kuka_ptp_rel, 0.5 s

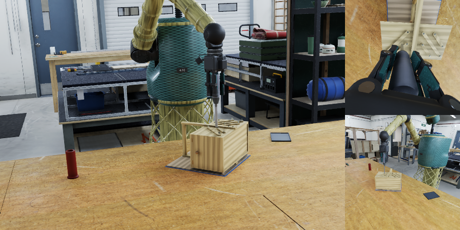R joints 134 -12 23 77 -10 -57 -14, 824 108 327, 0 0 -100, -69 72 0, 32. Torso joints 672. Base. Camera 2517 -99 626, -97 1 -22, 3 100 -5

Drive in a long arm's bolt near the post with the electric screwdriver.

PTP_REL {A1 2.99, A2 1.24, A3 0.16, A4 6.32, A5 -0.03, A6 3.16, A7 0.22}
GRIP(22.8)
